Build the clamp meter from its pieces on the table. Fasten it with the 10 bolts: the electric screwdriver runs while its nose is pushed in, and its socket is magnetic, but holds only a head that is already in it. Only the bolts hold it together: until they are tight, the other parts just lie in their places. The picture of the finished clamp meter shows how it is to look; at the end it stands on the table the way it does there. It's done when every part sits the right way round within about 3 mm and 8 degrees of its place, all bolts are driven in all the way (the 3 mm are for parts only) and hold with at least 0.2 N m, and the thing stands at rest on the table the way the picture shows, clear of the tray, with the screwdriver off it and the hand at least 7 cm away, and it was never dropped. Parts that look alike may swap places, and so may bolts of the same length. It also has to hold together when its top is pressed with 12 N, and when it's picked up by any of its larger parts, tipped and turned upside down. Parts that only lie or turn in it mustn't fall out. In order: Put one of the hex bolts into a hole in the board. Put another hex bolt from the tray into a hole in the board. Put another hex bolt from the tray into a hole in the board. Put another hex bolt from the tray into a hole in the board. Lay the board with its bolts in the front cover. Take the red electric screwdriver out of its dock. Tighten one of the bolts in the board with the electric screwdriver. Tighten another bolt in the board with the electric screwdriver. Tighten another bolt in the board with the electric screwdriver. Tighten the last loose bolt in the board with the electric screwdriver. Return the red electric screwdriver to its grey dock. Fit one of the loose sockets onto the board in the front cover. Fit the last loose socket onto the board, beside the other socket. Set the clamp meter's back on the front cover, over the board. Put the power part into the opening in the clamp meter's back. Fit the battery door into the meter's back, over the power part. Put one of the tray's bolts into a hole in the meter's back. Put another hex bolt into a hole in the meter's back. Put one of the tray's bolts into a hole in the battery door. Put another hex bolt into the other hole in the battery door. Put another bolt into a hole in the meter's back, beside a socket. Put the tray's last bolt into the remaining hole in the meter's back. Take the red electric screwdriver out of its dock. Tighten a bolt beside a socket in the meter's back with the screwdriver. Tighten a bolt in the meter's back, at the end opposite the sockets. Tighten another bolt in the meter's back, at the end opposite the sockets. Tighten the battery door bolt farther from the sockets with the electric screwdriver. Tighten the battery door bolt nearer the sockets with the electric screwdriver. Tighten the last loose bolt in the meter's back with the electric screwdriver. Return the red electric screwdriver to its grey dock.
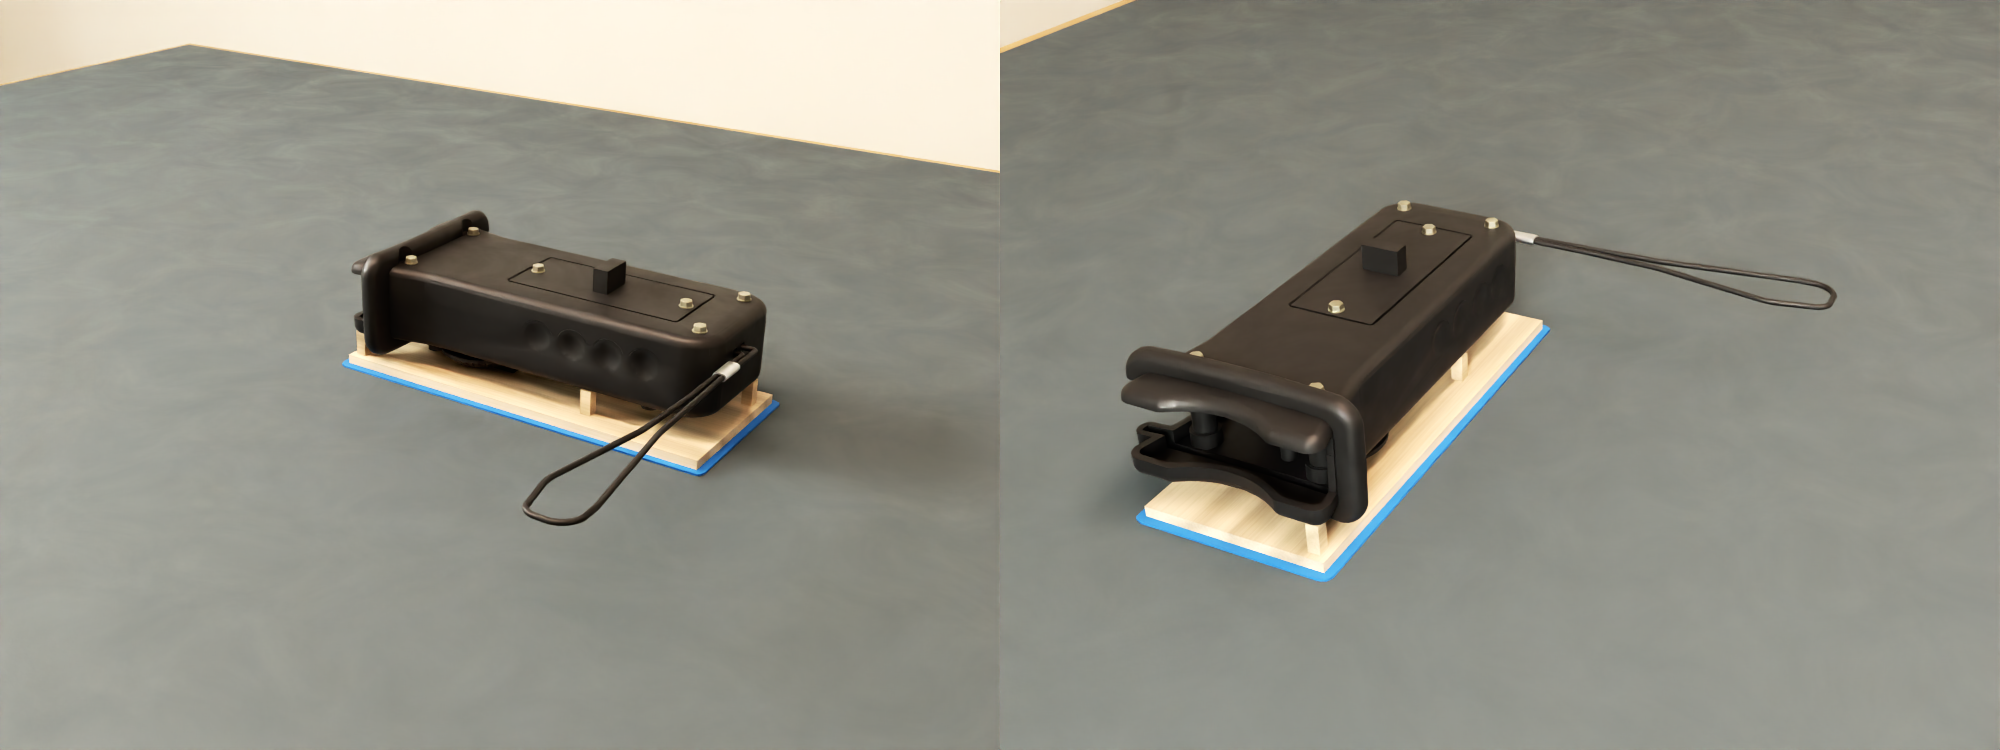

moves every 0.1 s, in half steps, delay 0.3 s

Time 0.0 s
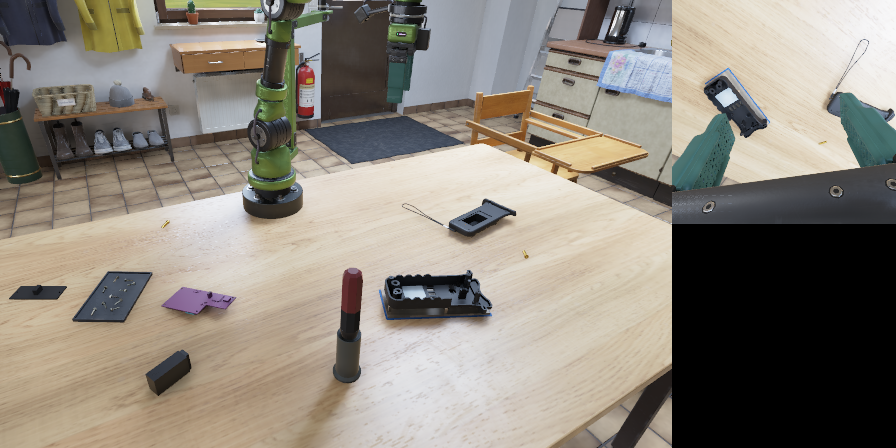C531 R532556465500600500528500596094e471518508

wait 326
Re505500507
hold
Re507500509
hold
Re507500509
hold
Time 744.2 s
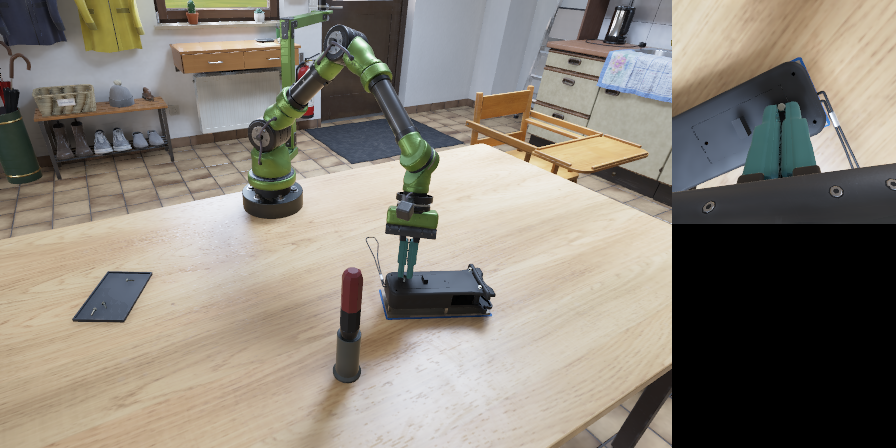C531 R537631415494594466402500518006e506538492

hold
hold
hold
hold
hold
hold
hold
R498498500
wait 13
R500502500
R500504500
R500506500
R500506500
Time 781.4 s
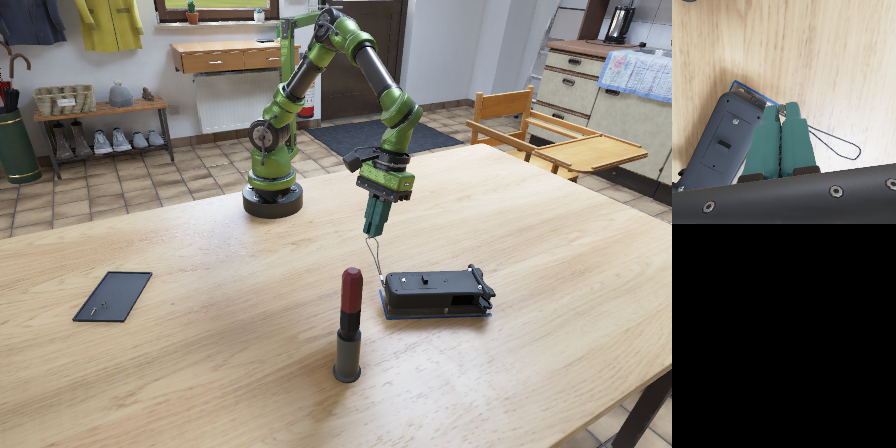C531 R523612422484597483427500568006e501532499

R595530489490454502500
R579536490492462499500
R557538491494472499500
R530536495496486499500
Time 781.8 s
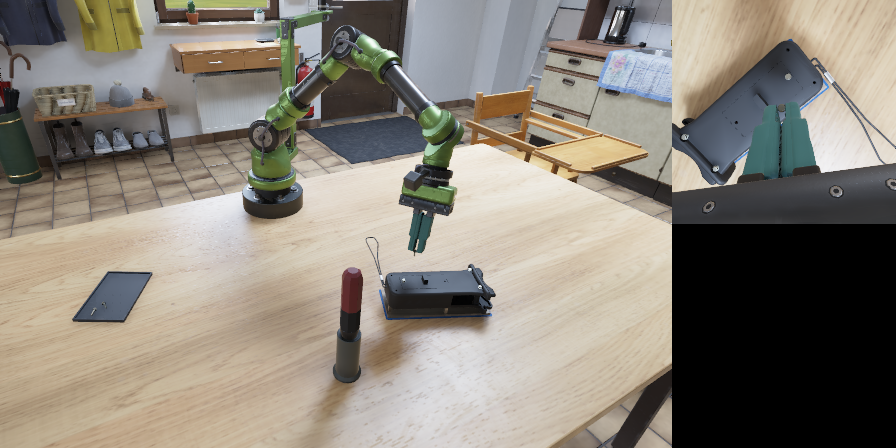C531 R545619419488595472408499539006e510540496

R508528499498496498500
R500516500
R500504500500500500500
hold
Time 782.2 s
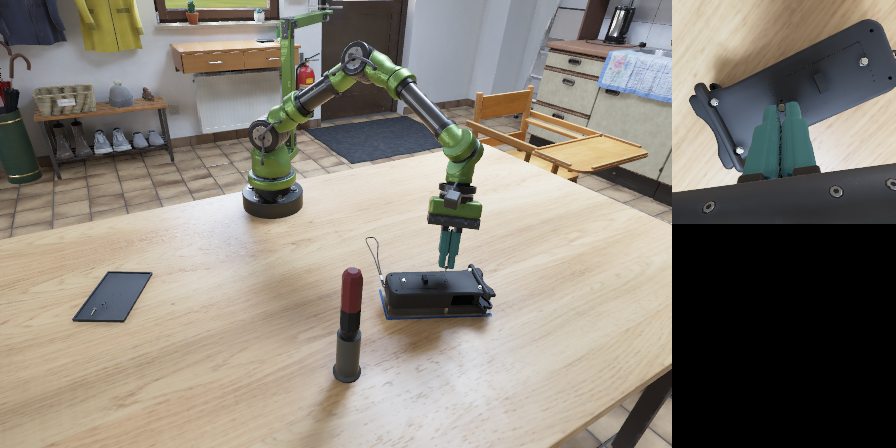C531 R558628418494594466402500518006e515546494

hold
hold
hold
hold
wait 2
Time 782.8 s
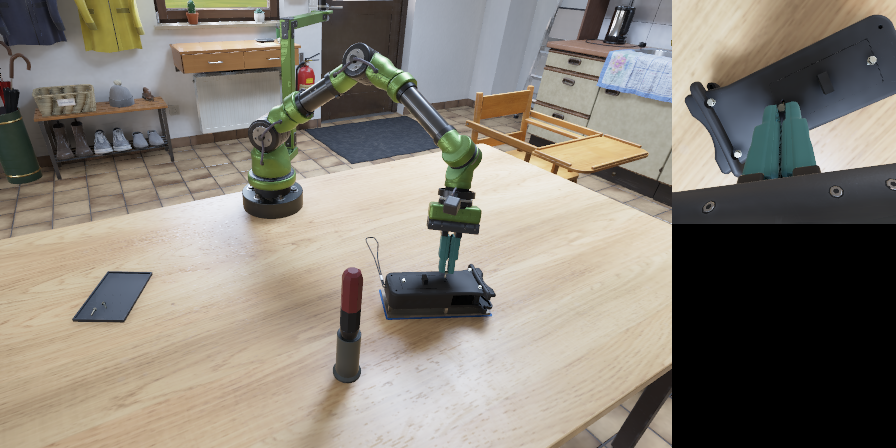C531 R558630418495594465402501518006e516547494

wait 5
R500500498
R499504494
R499506492
R499504494
hold
hold
hold
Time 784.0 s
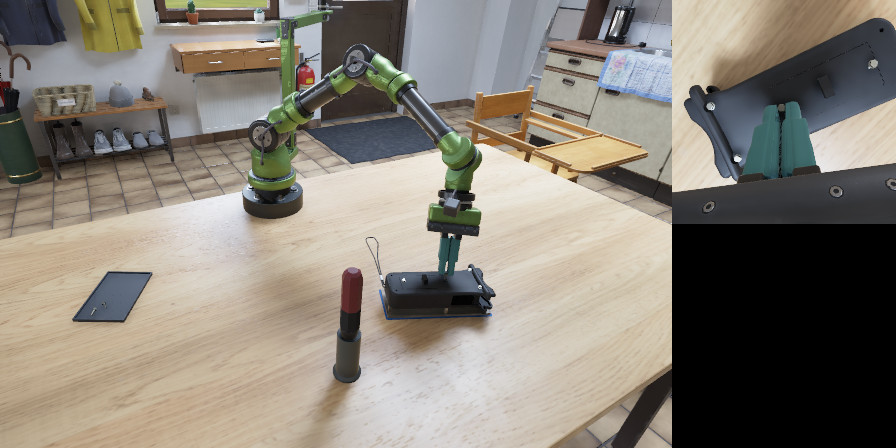C531 R558630417494594466402501518006e516547493

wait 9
R500504500
R500506500
R500506500
R500504502
R500504502
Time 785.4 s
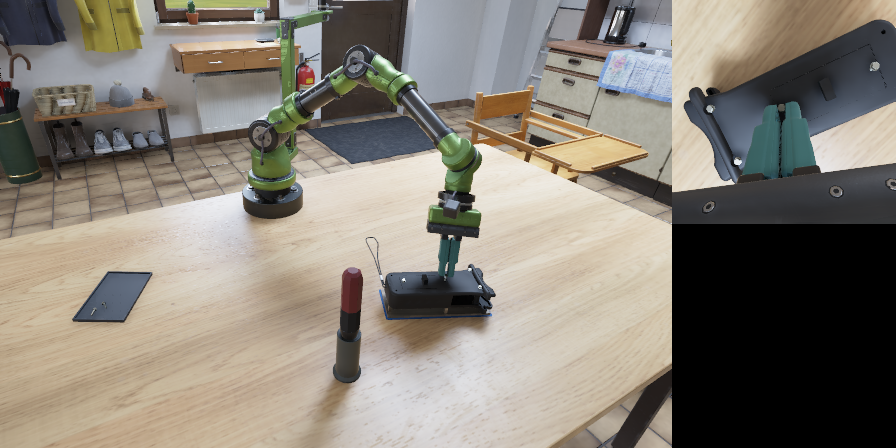C531 R558631417494594465402501518006e516548493

R500504500
hold
hold
hold
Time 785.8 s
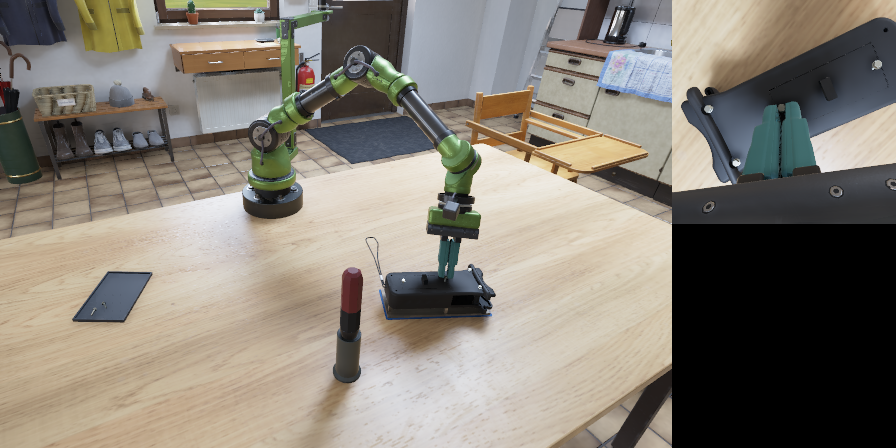C531 R558632417495594465402501518006e516548493

hold
hold
hold
hold
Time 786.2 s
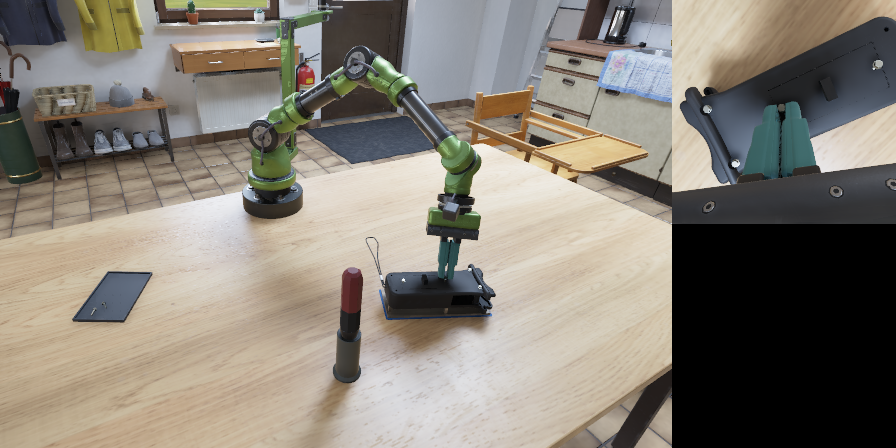C531 R558632417495594465402501518006e516548493

hold
hold
hold
hold
R500500500500500500515
R500500500500500500505
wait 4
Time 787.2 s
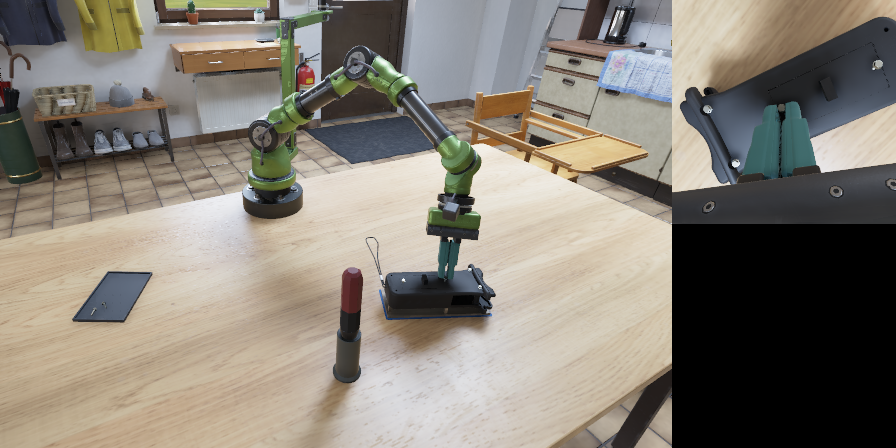C531 R558632417495594465402501518012e516548493

hold
hold
hold
hold
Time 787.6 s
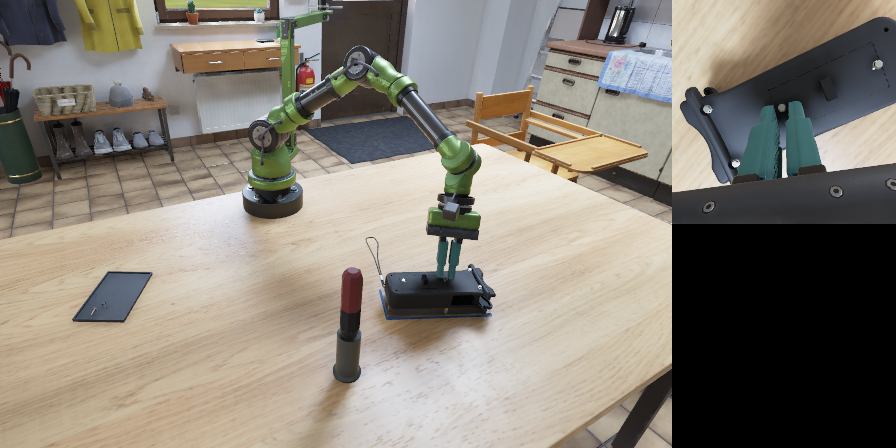C531 R558632417495594465402501518011e516548493

hold
hold
hold
hold
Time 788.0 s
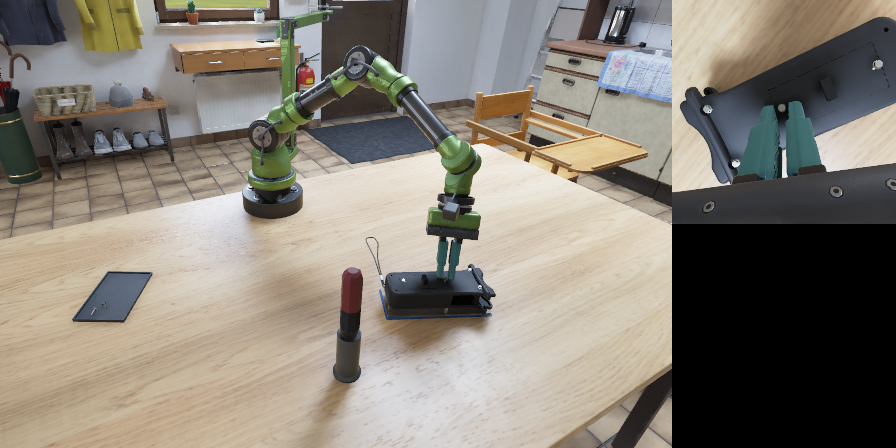C531 R558632417495594465402501518011e516548493

hold
hold
hold
hold
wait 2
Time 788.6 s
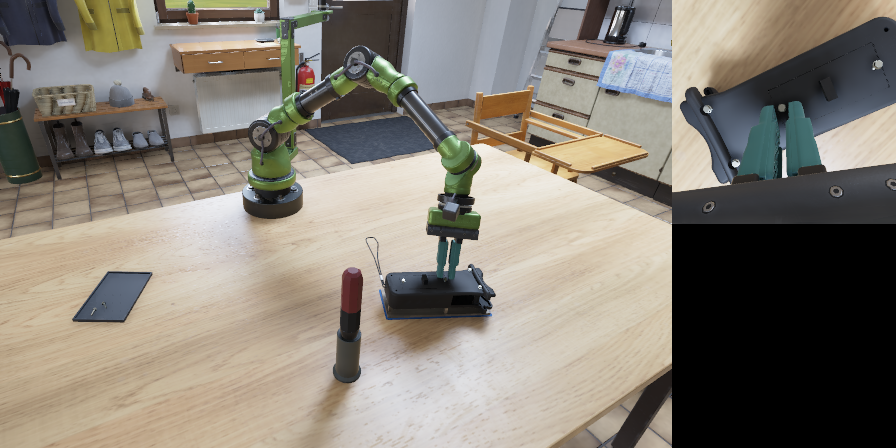C531 R558632417495594465402501518011e516548493

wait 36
R500494502
R498480502
R498474500e502496512
Re513508518
Re520516521
Re522518521
Re522520521
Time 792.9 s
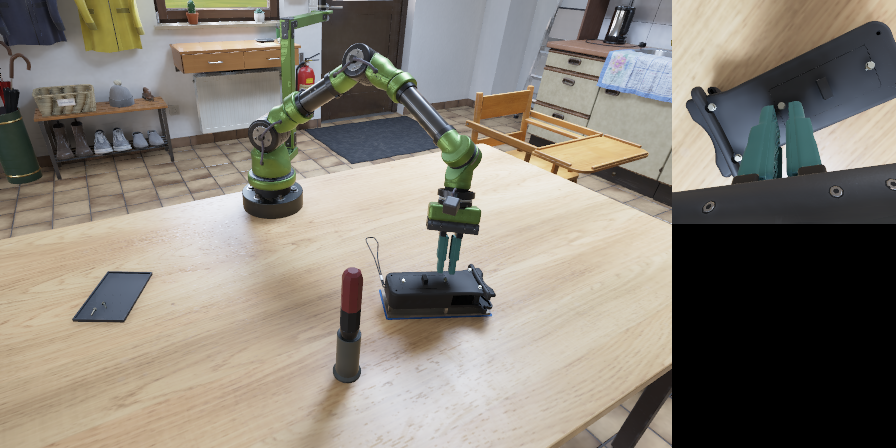C531 R557629417495594465402501518011e516547494

R500498500500500500504e522522521
R484486502505504495500
R464472506511510490500
R438464508516518485500
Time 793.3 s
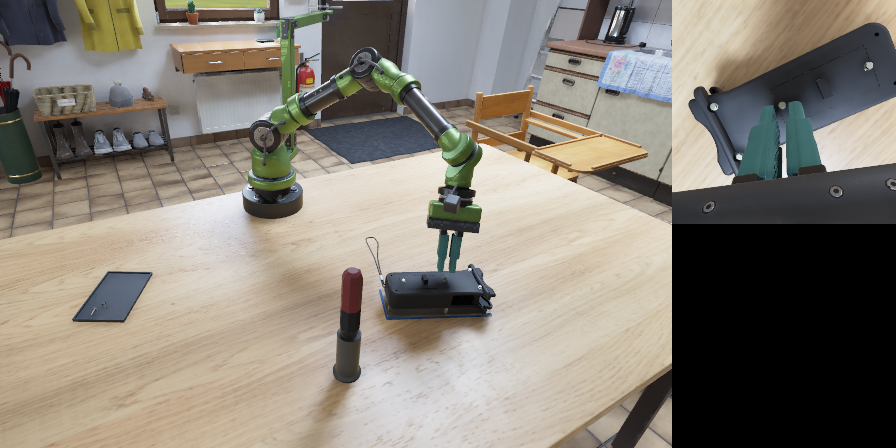C531 R558628417495594466402501518011e520551499

R419464513520522483497
R409466514521524480500
R409468516523524480500
R409468516524524482507
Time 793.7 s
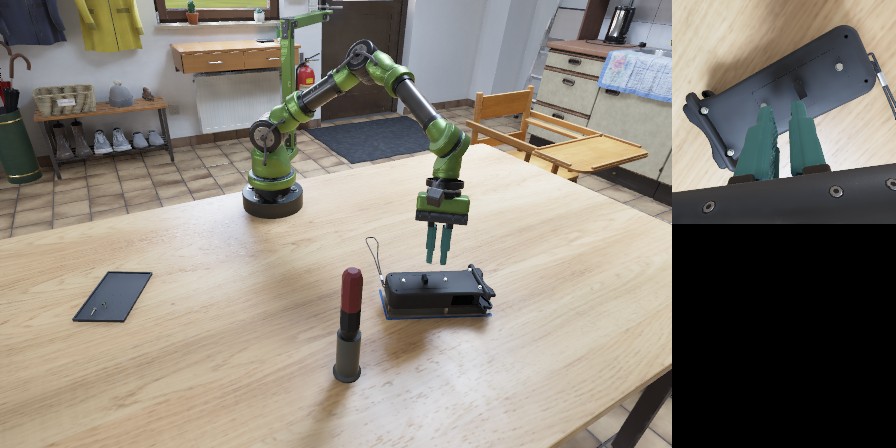C531 R550623418499596473403506525015e516545500

R409468514522524484500
R409468512520524489500
R409470512519524491500
R409470514517524493500
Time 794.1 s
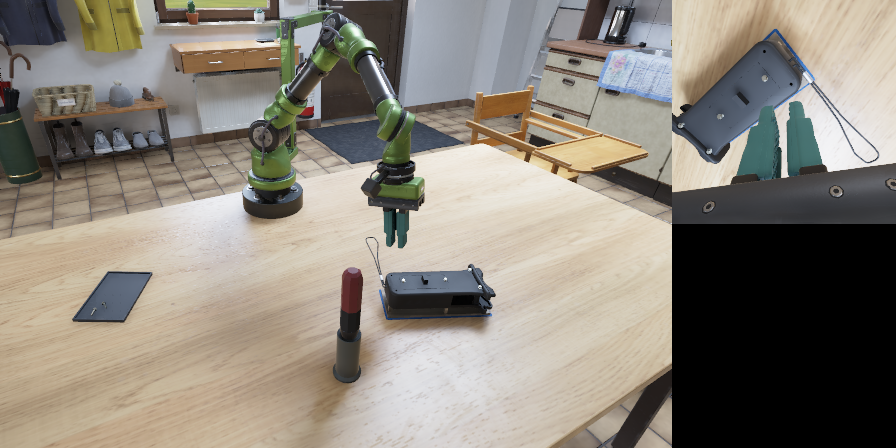C531 R530616421510599488411515544012e501532497

R407470517517526495500
R408468521512528498500
R409466524507528503500
R412466530505528507500
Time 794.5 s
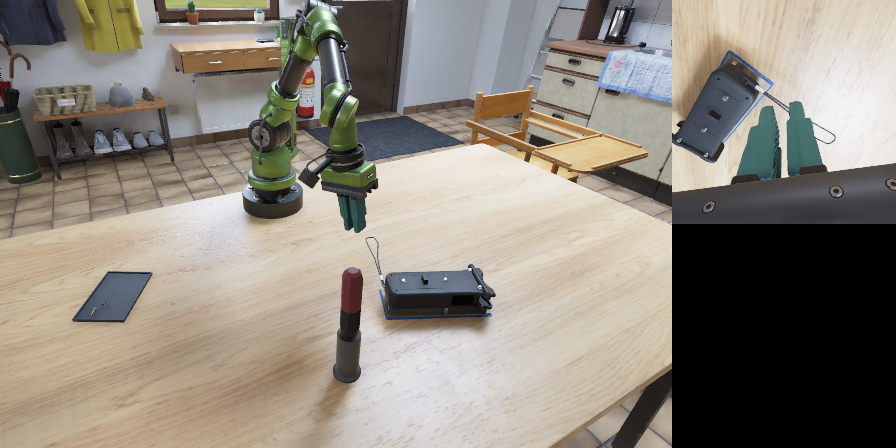C531 R510609424518598500422514562012e488525497

R412468532502528510500
R412468534500530512500
R411468536500530514500
R408470535502530512500
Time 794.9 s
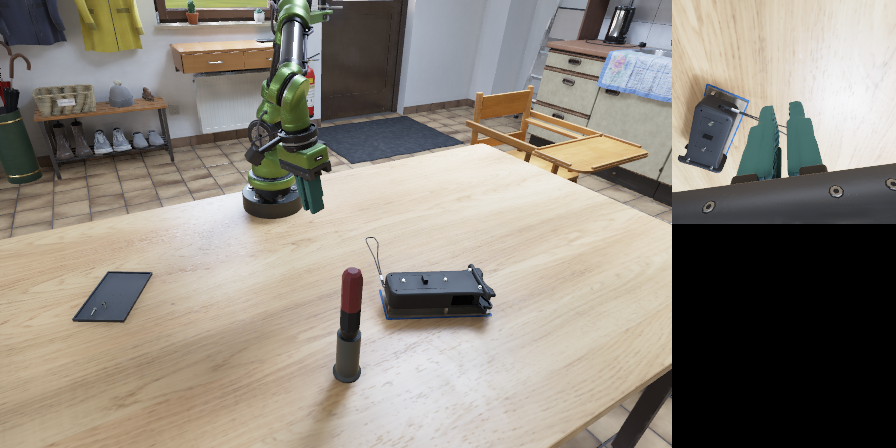C531 R489601430518598502438509578012e475520502

R407470529502532510500
R406478519503534508500
R406492507506536501500e473504510
R425502498506530497500
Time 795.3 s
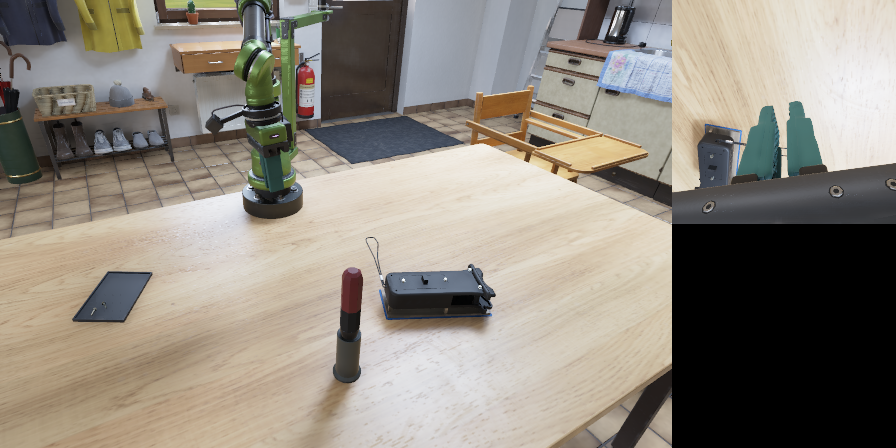C531 R469595438510600500456505590012e453517512

R452508491503520495500
R466512487503514493500e533496477
R469512485501512494500e516498475
R470510487499512494500
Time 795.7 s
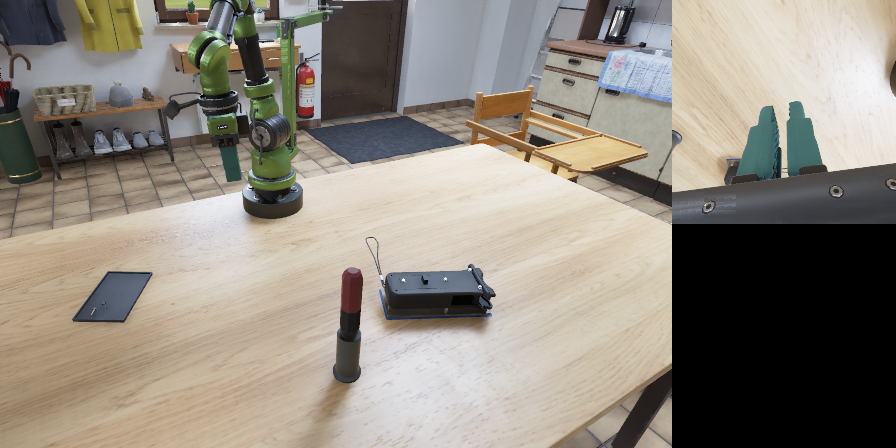C531 R450592440509600501480501598012e445518515

R465516483501516492500
R450532467501524484500
R440546455501530478500
R438552451498532476500
